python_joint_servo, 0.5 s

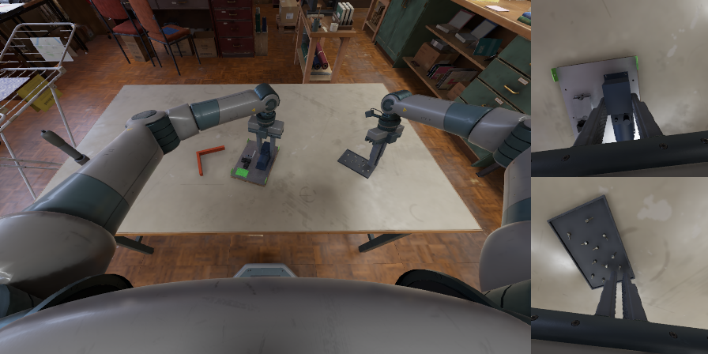R joints 79 51 -98 74 -91 88 4, 603 -479 28, -26 -9 -96, 34 -94 0, 10. L joints 72 11 -83 78 -109 89 47, 653 -10 49, 1 -1 -100, -32 -95 0, 41. Torso joints 694. Base. Head -1 56. Camera 129 -3 645, 55 0 -84, -1 -100 0
right.servo_j([1.375, 0.893, -1.711, 1.293, -1.596, 1.530, 0.067])
right.gripper.move(0.010)
left.servo_j([1.259, 0.186, -1.441, 1.354, -1.895, 1.560, 0.817])
left.gripper.move(0.041)
torso.move(0.694)
base.move(0.000, 0.000, 0.000)
head.move(-0.009, 0.986)

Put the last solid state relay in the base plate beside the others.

right.servo_j([1.375, 0.894, -1.711, 1.295, -1.597, 1.530, 0.068])
left.servo_j([1.258, 0.187, -1.443, 1.362, -1.902, 1.558, 0.824])
left.gripper.move(0.031)
head.move(-0.011, 0.986)
